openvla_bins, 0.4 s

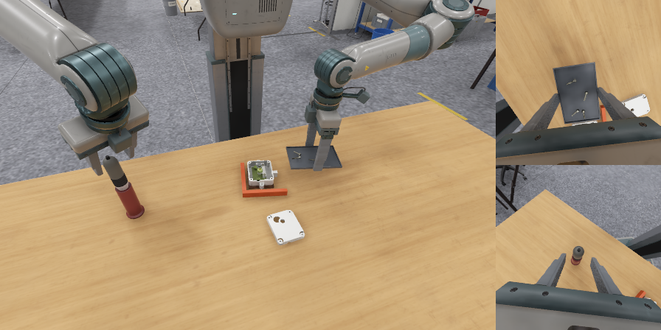R -290 -11 552, -37 40 84, 66 -52 54, 62. L 195 -31 758, 0 73 69, 5 69 -73, 96. Base. Camera 589, 0 -73 -69

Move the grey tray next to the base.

128 128 128 128 128 128 123 119 139 138 128 128 128 171 128 128 128
